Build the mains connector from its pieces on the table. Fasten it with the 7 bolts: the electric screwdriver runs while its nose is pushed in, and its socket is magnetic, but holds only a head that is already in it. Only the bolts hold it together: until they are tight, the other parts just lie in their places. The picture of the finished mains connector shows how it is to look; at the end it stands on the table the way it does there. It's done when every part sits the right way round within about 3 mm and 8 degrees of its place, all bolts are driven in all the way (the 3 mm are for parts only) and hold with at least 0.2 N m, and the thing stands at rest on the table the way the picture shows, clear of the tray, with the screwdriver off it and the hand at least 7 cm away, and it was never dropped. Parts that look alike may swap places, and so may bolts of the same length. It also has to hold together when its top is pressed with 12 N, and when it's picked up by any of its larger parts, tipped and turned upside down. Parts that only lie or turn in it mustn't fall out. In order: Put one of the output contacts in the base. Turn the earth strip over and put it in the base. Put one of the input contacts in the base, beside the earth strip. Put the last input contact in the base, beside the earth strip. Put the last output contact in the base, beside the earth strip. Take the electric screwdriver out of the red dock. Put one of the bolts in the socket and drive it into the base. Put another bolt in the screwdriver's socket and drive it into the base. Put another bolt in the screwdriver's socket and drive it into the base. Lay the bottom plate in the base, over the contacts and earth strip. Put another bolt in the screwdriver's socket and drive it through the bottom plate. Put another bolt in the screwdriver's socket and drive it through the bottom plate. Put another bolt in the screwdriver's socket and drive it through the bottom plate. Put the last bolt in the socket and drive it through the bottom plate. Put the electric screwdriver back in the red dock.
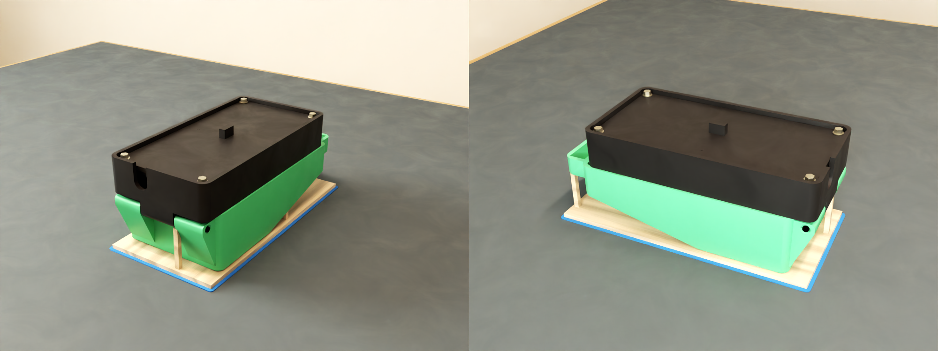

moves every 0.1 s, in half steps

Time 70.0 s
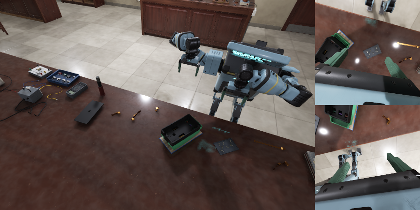C545 R550662486500600500408500539110e534634557 L613674428500600500592500461110e684642409

hold
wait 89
R498502501
R496502502499502498500
R493504503498504496500e499510507
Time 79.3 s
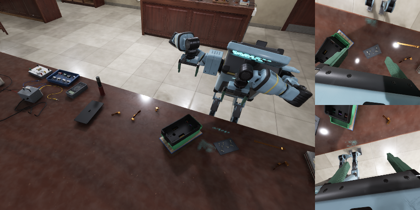C545 R549663486501600500408501540110e534634557 L613674428500600500592500461110e684642409

R489506505497506497500
R489508505496508495500e496520512
R487512505495508493500e497520514
R487514505495508493500
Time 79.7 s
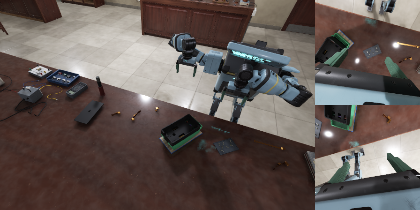C545 R547665487505600496411507545110e533639560 L613674428500600500592500461110e684642409

R486516504497508493500e491530510
R486518502496508491500e493532509
R486520502494510490500e493536509
R487524499495508489500
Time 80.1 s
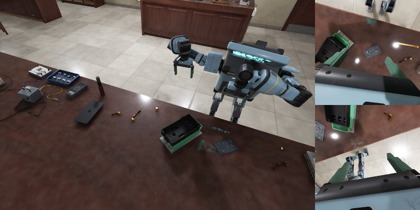C545 R544669488512599492415515550110e532646562 L613674428500600500592500461110e684642409

R490526496495506489500e489542500
R492528490495506489500
R496526484495506489500
R499528481497504488500e487542484
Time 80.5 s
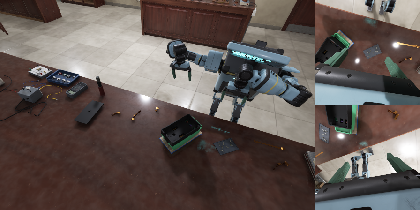C545 R542675485520597488419524553110e529655561 L613674428500600500592500461110e684642409

R501530478498502490500e484546476
R505528472499498492500
R510524468499498492500e485536465
R513524464500496494500e488526466
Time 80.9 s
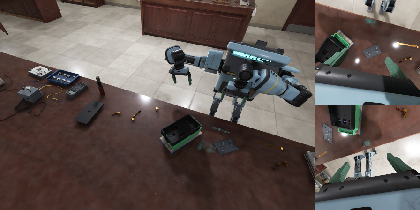C545 R544681479527595487420530552110e525665554 L613674428500600500592500461110e684642409

R517520463500494496500e487520460 Le500500500
R520518459501494497500e487518453
R525512455502492499500e488514444
R526508454501492502500e490504446
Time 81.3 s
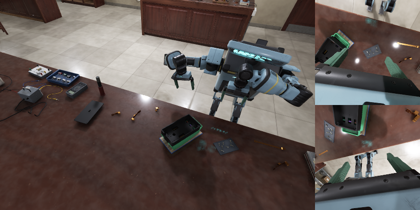C545 R548684470529595489418530548110e523669544 L613673428500600500592500461110e684641409

R524510459502492504500e492498449
R523506462502492506500e494492448
R524500464504492509500e495486448
R522500465505492511500e497480451
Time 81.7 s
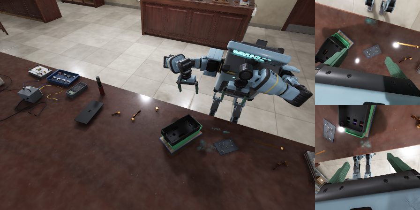C545 R553685462524597494414524544110e521668533 L613673428500600500592500461110e684642409

R519500468503494512500e499478457
R517498473503494512500e501476461
R516496476503494512500e502472464
R514494477503496512500e504470468
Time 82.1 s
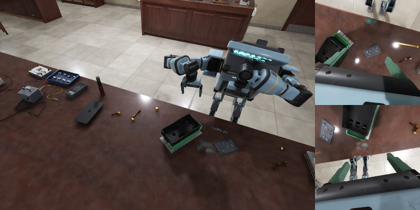C545 R557685456516599497410515541110e521662524 L613674428500600500592500461110e684642409

R511494480502498514500e505470472 Le500504500
R508496484502498514500e505472476
R506494489503498512500
R504490488502498510500e506474484
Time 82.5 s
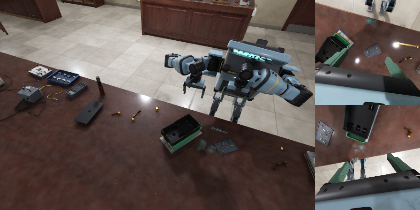C545 R558683452506600499408506539110e523656518 L613674428500600500592500461110e684641409

R502498490501500508500
R501494493500500506500e505482491
R500494496500500506500
R501500497
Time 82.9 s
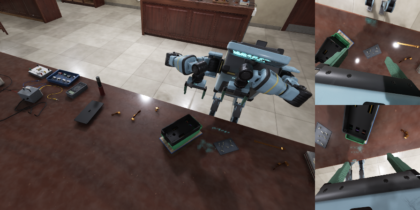C545 R559682451501600500408501539110e524652515 L613673428500600500592500461110e684642409

hold
hold
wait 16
L500500500500500500460
L507504495500498500460e512492497
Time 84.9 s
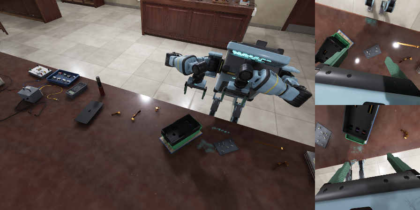C545 R559683451501600500408501539110e524652515 L613674428500600500592500461104e684642409

L518510486500496500460e527484493
L539520473500492500460e553478486
Re501496502 L559532460500486500464e574486475
L574538449500482500500
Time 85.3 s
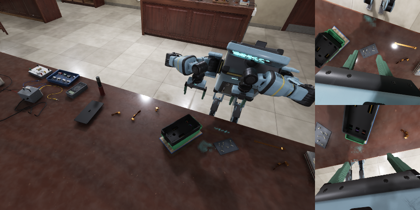C545 R559683451501600500408501539110e524652515 L621678423500600499594500467047e694639405

L580542447500482500500
L582546446502482499500
L579544445500482500500e589526480
L576546444500482500500
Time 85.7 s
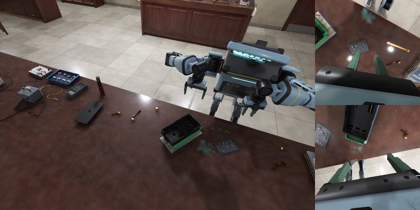C545 R559683451501600500408501539110e524652515 L638688411500600500598500480040e714645399

L574548445500482500500
L574546445502482499500
L577544442499482498500
L578542443499482498500e577524507
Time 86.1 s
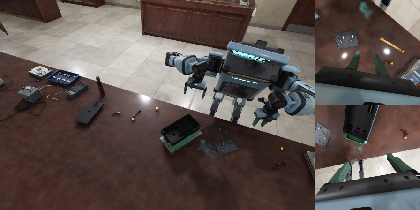C545 R559683451501600500408501539110e524652515 L655698398500600500600500494040e731652398

L578542448500482500500
L580542447500482500500
R500498500 L580542447500482500500
L578540443499482498500
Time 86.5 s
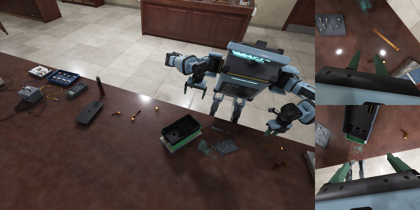C545 R559683451501600500408501539110e524652515 L672707386500600500600500508040e748658400

L577538442499482498500e557516522
L578542443500482500500
L578544443500482500500
L579548445500482500500
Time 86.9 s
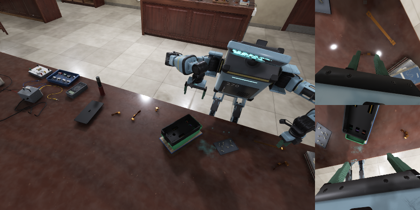C545 R559683451501600500408501539110e524651516 L689716374500600500598500521040e759663405

L575544447500482500500
L572546450499484498500
L564548456497486499500
L547554467498488501500
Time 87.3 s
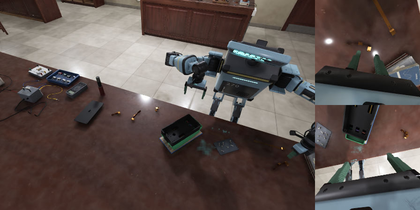C545 R559683451501600500408501539110e524651516 L705727363500600500594500533040e766667409

L525560481
L510554492500498500500
L503540497
L500522500
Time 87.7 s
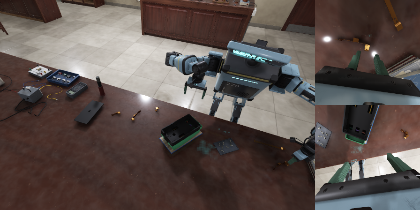C545 R559683451501600500408501539110e524651516 L708738360500600500593500536040e766672409

hold
hold
hold
hold
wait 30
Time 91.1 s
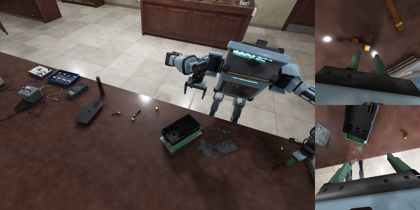C545 R559683451501600500408501539110e524651515 L708739360500600500593500536040e766672409

L500504500500500500490
L498512501500498500500
L496520502
L494528502499496498500
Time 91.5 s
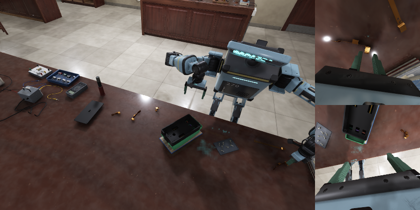C545 R559683451501600500408501539110e524651515 L708741360500600500593500537030e766673409

L496530500
L497528499
L500524500
L500516500
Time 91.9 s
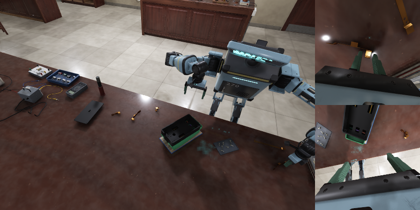C545 R559683451501600500408500539110e524651515 L707748360501600500592499538030e765675408

L500510500
hold
hold
hold
hold
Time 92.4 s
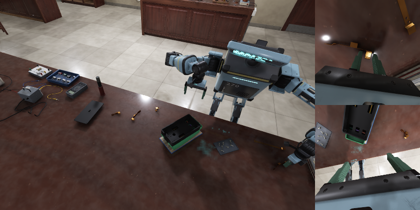C545 R559683451501600500408501539110e524651515 L707749360501600500592500538030e764676408

L500500500500500500496
hold
L500500500500500500496
hold
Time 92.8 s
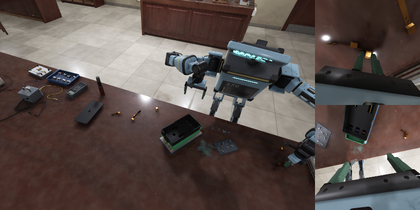C545 R559683451501600500408501539110e524651515 L707749360501600500592500538022e764676408

L500500500500500500496
hold
L500500500500500500496
hold
